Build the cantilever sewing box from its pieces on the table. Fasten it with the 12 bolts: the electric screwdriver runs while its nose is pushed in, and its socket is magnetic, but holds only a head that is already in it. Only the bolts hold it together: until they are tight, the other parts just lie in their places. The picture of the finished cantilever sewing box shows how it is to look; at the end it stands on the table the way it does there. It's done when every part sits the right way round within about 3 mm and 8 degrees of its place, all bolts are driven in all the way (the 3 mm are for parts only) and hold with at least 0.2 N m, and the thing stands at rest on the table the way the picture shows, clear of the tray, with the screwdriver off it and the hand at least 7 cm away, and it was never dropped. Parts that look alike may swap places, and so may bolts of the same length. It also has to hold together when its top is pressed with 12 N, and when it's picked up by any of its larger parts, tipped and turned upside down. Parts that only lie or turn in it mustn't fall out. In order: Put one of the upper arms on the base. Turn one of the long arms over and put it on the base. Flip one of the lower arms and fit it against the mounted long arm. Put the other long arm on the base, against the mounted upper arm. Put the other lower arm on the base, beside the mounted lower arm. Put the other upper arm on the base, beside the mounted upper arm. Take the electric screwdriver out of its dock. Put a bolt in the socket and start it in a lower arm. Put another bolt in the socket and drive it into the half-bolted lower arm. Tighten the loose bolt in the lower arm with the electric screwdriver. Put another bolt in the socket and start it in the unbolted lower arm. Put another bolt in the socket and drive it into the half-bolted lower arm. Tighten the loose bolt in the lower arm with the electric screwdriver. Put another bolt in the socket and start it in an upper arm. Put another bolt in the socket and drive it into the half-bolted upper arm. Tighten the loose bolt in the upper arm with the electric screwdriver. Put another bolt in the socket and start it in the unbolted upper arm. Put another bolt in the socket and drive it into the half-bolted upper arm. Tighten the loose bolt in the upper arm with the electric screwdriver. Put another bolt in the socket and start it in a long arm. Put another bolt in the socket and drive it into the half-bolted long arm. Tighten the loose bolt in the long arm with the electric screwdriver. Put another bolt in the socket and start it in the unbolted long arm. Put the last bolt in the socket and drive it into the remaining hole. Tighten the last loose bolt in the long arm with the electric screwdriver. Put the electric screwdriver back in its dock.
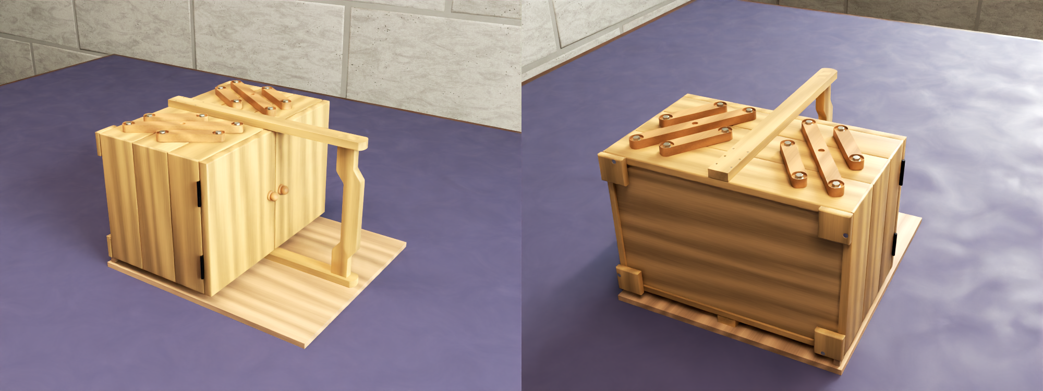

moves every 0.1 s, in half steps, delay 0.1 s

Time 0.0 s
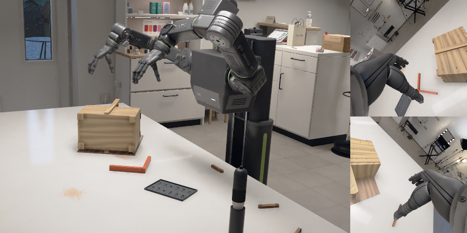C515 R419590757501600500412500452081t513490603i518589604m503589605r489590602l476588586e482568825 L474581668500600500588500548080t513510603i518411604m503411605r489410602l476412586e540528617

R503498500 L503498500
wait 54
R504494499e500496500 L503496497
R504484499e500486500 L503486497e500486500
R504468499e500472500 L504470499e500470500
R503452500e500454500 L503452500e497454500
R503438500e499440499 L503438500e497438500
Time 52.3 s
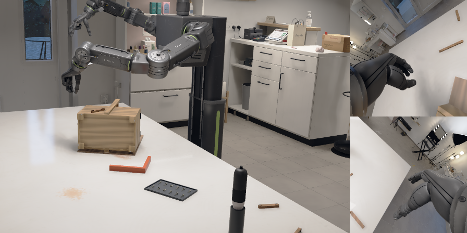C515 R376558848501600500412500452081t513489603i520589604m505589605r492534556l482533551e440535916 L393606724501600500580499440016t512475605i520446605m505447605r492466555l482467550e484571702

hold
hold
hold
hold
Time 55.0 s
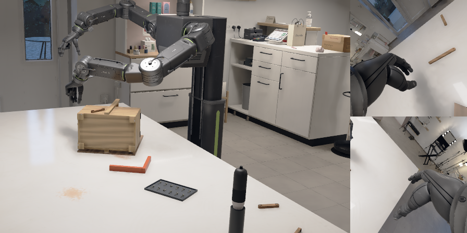C515 R363586836501600501420502440081t513489603i520589604m505589605r492534556l482533551e428523904 L390626755500600500567500426022t513478605i520443605m505443605r492466555l482467550e475582718

R488532487 L496560600500518500500t500503500i500498500m500498500
L496554592499516501500t500501500i501500500m500500499
L498544574500514503500t500502500i500498500m500498500
L499532554
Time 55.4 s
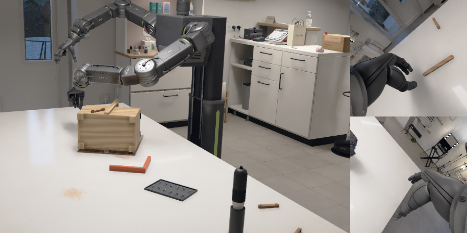C515 R360592834501600500422500438081t513489603i520589604m505589605r492534556l482533551e426522901 L389636771501600500560499420026t512480605i520441605m505441605r492466555l482467550e471585729

L502518531
L504508516500502500500
hold
hold
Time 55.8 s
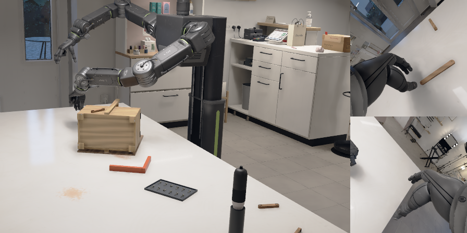C515 R360592834500600500422500438081t513489603i520589604m505589605r492534556l482533551e426522901 L389640776500600500557500418029t512481605i520440605m505440605r492466555l482467550e470586732

hold
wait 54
L506500503
L514506506
L527518513501502501500
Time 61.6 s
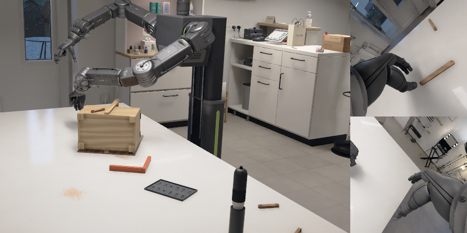C515 R360592834500600500422500438081t513489603i520589604m505589605r492534556l482533551e426522901 L389640777500600500557500418029t512481605i520440605m505440605r492466555l482467550e470586732

L542530524
L556542533500504500500
L564554539
L560556537
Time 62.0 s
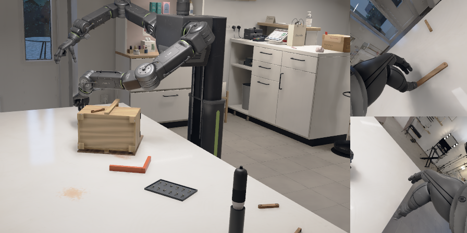C515 R360592834500600500422500438081t513489603i520589604m505589605r492534556l482533551e426522901 L395645781500600500556500417029t512481605i520440605m505440605r492466555l482467550e475591731

L546552528500502500500
L532542519
L517530509
L508518503
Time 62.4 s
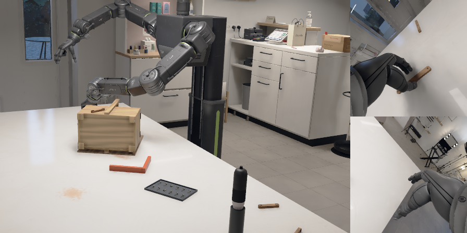C515 R360592834500600500422500438081t513489603i520589604m505589605r492534556l482533551e426522901 L402654785500600500555500417029t512481605i520440605m505440605r492466555l482467550e478596732

hold
hold
hold
hold
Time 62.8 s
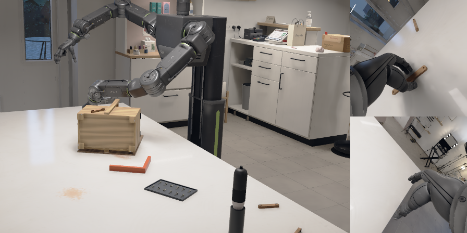C515 R360592834500600500422500438081t513489603i520589604m505589605r492534556l482533551e426522901 L403656785500600500555500416029t512481605i520440605m505440605r492466555l482467550e478596732

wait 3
L504500499
hold
L504502499
L503502500
L503502500
L503502500
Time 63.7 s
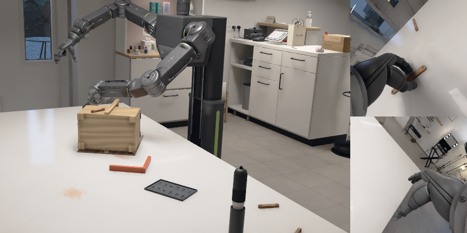C515 R360592834500600500422500438081t513489603i520589604m505589605r492534556l482533551e426522901 L403656785500600500555500416029t512481605i520440605m505440605r492466555l482467550e479596732

L503502500
L503502500
L503504500
hold
L501498499
Lt501500500
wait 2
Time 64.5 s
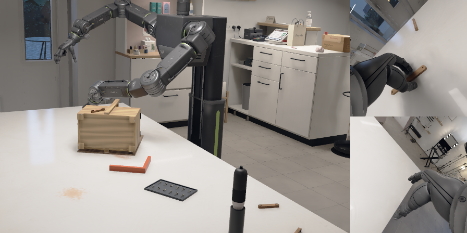C515 R360592834500600500422500438081t513489603i520589604m505589605r492534556l482533551e426522901 L403656785500600500555500416029t513482605i520440605m505440605r492466555l482467550e478596733

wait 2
Lt500498500i500501500m500502500
Lt500494500i500505500m500505500
Lm500505500
Lt500495500i500505500m500505500
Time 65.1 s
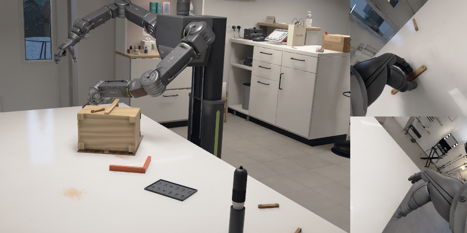C515 R360592834500600500422500438081t513489603i520589604m505589605r492534556l482533551e426522901 L403656785500600500555500416023t513479605i520442605m505443605r492466555l482467550e478596733

Lt500495500i500505500m500505500
Lt500495500i500505500m500505500
Lt500495500i500505500m500506500
Lt500495500i500505500m500506500
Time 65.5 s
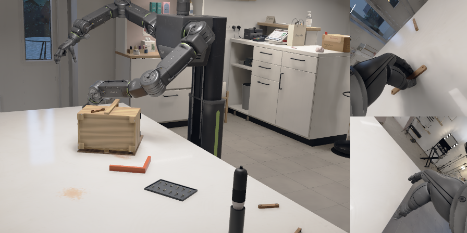C515 R360592834500600500422500438081t513489603i520589604m505589605r492534556l482533551e426522901 L403656785500600500555500416012t513473605i520448605m505449606r492466555l482467550e478596733

Lt500498500i500505500m500504500
L504500499t500496499i500501500m500502499
Lt500491497i499502499m500503498r500500499
Lt501486495i499504498m499505497r500500497l500500498
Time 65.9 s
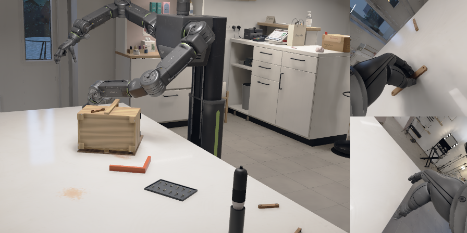C515 R360592834500600500422500438081t513489603i520589604m505589605r492534556l482533551e426522901 L403656785500600500555500416009t513473605i520451606m506451606r492466555l482467550e479596732

L503500500t501486495i499506497m499507496
hold
Lm500507497r500500498l501500498
Lr500500498
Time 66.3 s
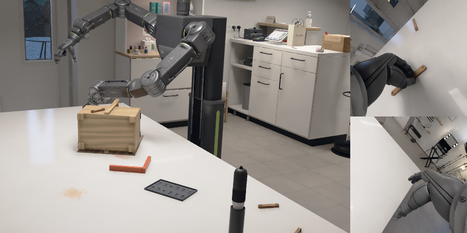C515 R360592834500600500422500438081t513489603i520589604m505589605r492534556l482533551e426522901 L403656785500600500555500416008t513471605i520451605m505451605r492466552l482467548e479596732

Lr500500498l500500498
Lr500500498l500500498
Lr500500498
Lr500499498l500499498
hold
Lr500499499
L503496500r500499499l500499499
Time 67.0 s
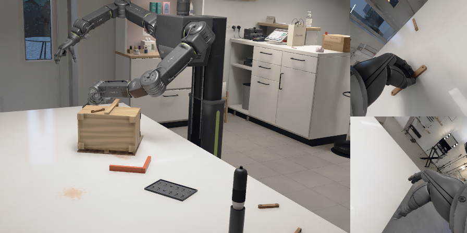C515 R360592834500600500422500438081t513489603i520589604m505589605r492534556l482533551e426522901 L403656785500600500555500416008t513471605i520451605m506451605r492466548l482465544e479596732

L503490500
L503482500
L501468499r499499499
L502454496501498499500
L500444492506492495500
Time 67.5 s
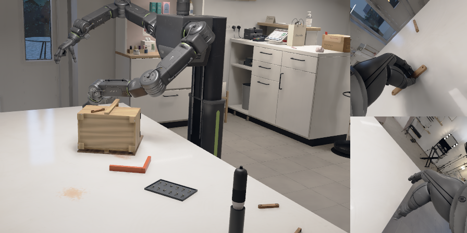C515 R360592834500600500422500438081t513489603i520589604m505589605r492534556l482533551e426522901 L403653785500600500555500416008t513471604i520451605m506451605r491465547l482465543e478595731

L499444487509486489500r500499500
L496446482515480483500
L495452477518474478500
L494458473520468475500
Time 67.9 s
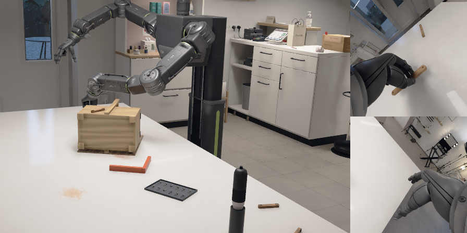C515 R360592834500600500422500438081t513489603i520589604m505589605r492534556l482533551e426522901 L402644784506600505562501421008t513471604i520451605m506451605r491464547l482465543e478593728

L494460470522466474500
L492462469522466474500
L492462469522466474500
L494462470521466472500
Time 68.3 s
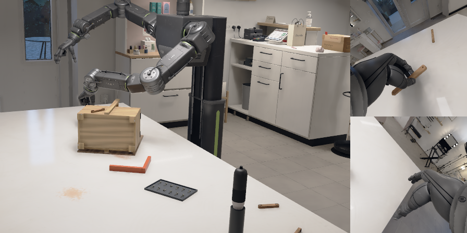C515 R360592834500600500422500438081t513489603i520589604m505589605r492534556l482533551e426522901 L401638779518596520575499434008t513471604i520451605m506451605r491464547l482465543e478592726

L494460470521464472500
L494460470521464472500
L495462469523464472500
L495464469523466472500
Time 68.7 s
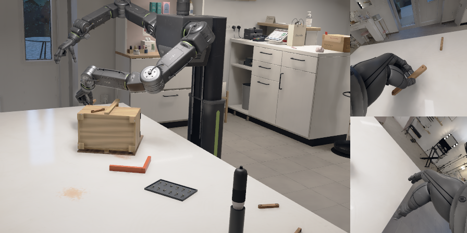C515 R360592834500600500422500438081t513489603i520589604m505589605r492534556l482533551e426522901 L400631775527589535587493450008t513471604i520451605m506451605r491464547l482465543e478591723

L495464469523466472500t502487496
L495464469522466474500
L495464469521466472500
L497464470521466472500t501487496e502482476
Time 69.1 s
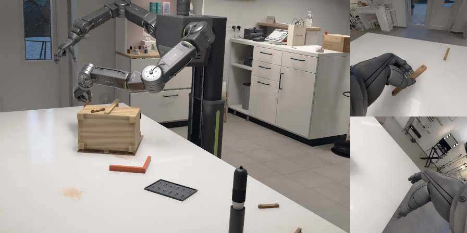C515 R360592834500600500422500438081t513489603i520589604m505589605r492534556l482533551e426522901 L399625771532579552593484467008t513471605i520451605m506451605r491464547l482465543e479590721

L497464470522464474500e502476470
L497464470523464472500
L498464469523464472500
L498464469523466472500
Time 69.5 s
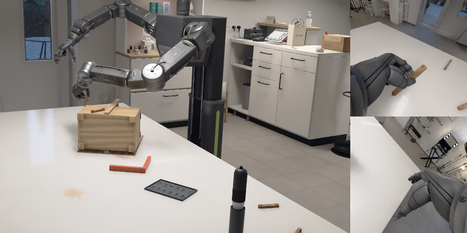C515 R360592834500600500422500438081t513489603i520589604m505589605r492534556l482533551e426522901 L398619766531566568595473483008t513471605i520451605m506451605r491464547l482465543e480587717

L498464469522466474500
L498464469522466474500
L499464470521466472500
L498464472522466471500
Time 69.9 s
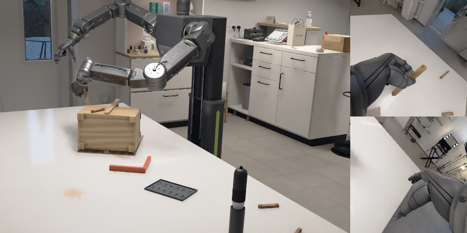C515 R360592834500600500422500438081t513489603i520589604m505589605r492534556l482533551e426522901 L397613762526552581591459497008t513471605i520451605m506451605r491464547l482465543e482586714

L498464472523466472500
L498464472523466472500
L499464470522464474500
L501464472521464472500
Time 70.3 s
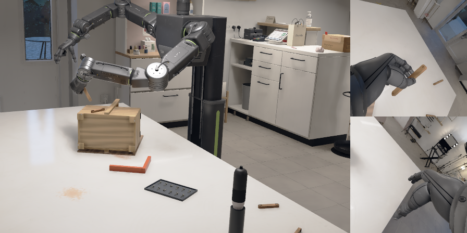C515 R360592834500600500422500438081t513489603i520589604m505589605r492534556l482533551e426522901 L395607757516538591583445508008t513471605i520451605m506451605r491464547l482465543e484585711

L501464472521464472500
L499462473523466472500e510488479
L499462473523466472500
L499464473523466472500
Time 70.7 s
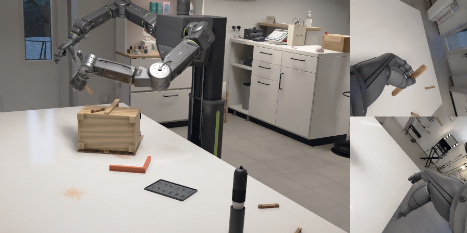C515 R360592834500600500422500438081t513489603i520589604m505589605r492534556l482533551e426523901 L394601753502525597571431516008t513471605i520451605m506451605r491464547l482465543e487584707

L499464473522466474500
L501464475522466474500t500487496
L501464475522466474500
L502464473523466472500
